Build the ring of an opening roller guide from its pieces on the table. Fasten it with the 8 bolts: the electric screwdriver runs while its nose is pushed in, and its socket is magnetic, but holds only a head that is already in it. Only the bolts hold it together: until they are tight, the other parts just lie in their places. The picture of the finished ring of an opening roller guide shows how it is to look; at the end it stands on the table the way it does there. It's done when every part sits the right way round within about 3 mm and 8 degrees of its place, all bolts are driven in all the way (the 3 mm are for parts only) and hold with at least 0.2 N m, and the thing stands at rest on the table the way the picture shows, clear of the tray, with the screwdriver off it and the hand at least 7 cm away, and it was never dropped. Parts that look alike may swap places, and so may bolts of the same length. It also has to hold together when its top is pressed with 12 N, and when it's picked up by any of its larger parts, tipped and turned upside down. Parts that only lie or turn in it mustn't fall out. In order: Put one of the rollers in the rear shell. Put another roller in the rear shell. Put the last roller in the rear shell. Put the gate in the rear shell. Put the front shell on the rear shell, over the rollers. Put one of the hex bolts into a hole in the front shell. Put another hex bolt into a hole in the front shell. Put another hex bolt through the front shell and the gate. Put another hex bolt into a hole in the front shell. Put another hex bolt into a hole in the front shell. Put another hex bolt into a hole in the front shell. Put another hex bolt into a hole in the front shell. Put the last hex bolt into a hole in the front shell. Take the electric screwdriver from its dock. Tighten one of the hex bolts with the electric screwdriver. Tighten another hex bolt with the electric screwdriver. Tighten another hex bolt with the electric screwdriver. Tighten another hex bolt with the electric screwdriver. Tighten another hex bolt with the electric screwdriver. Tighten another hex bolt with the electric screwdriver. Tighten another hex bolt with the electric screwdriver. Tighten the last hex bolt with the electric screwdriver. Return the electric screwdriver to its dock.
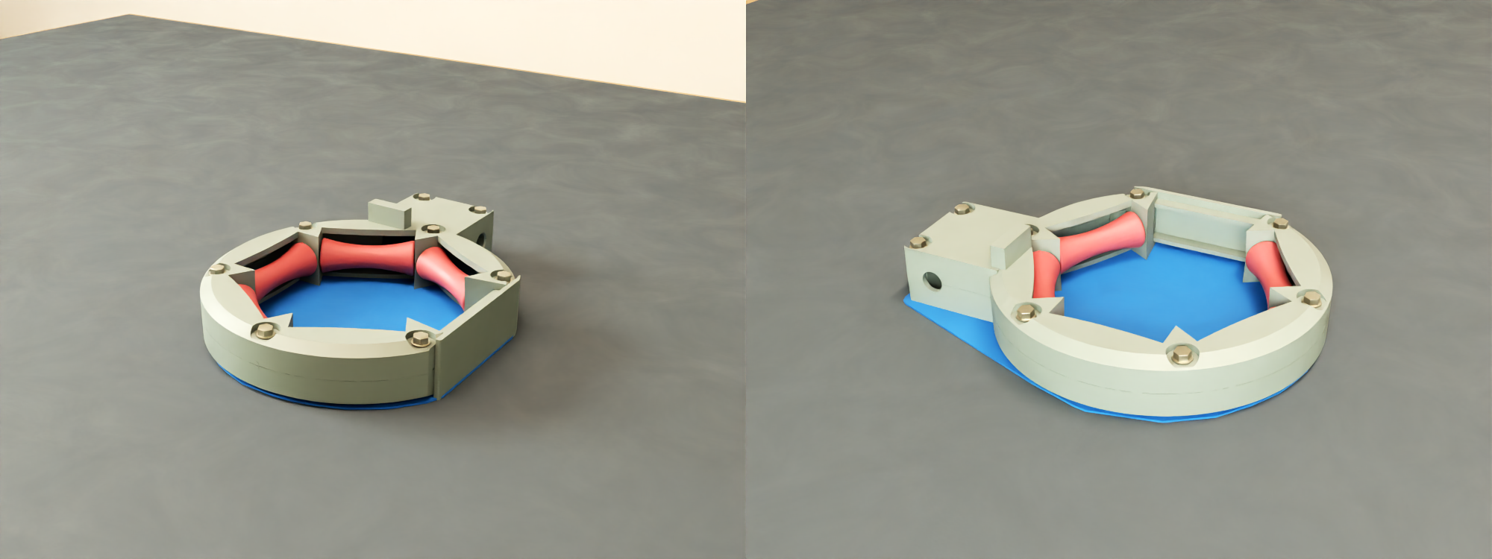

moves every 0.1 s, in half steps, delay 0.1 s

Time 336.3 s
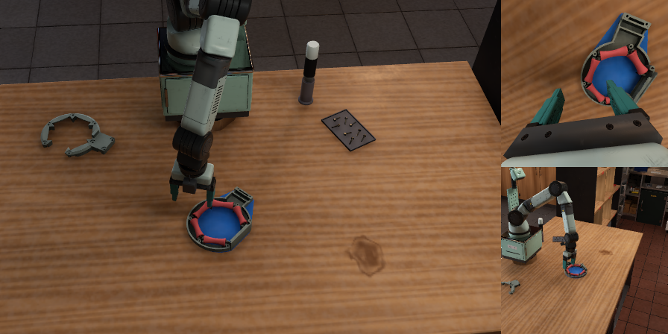C549 R476837518496600506599504487080e495706550

R423500560507464502500
R426500559504464501500
R425496562504464501500
R428496558505466503500
R426500557505464503500
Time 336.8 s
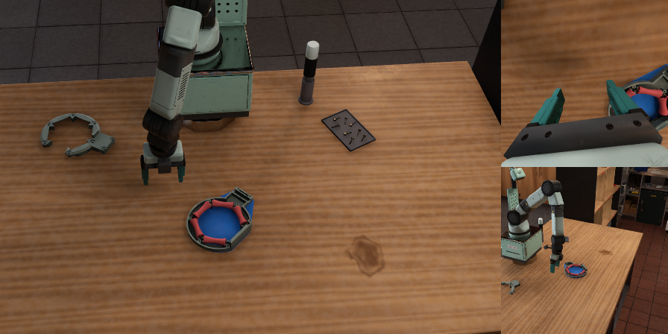C549 R455836535493599509597505522080e477701551

R426500557504464501500
R423500560507464502500
R424500560505466503500
R428502558504466501500
R430504558504466501500
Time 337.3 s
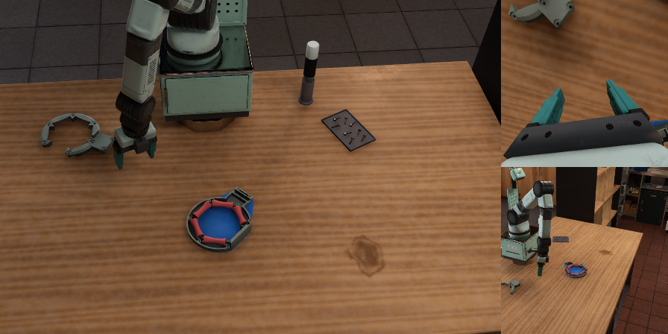C549 R435836551488599510584504554080e459699554

R426506557505464503500
R428506558505464503500
R430510564505464503500
R443518566505466503500
R458528566505468503500
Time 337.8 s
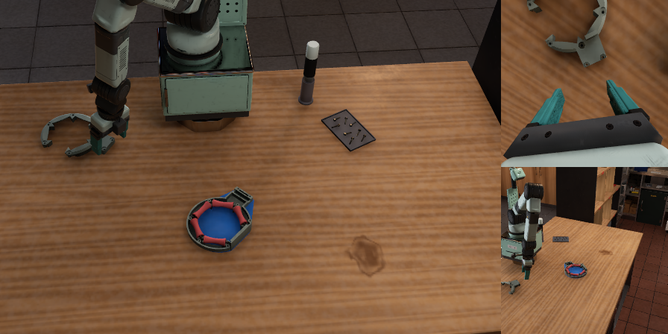C549 R416838567484598509561502579080e442700559

R473536555504474501500e453540490
R486542542503482501500
R495536525501490502500
R499522509
R498512501
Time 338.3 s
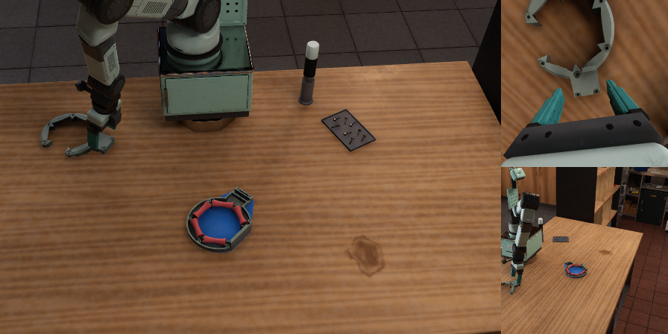C549 R409847580482598509543500590080e431711556

hold
hold
hold
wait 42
R500506500
R500514500
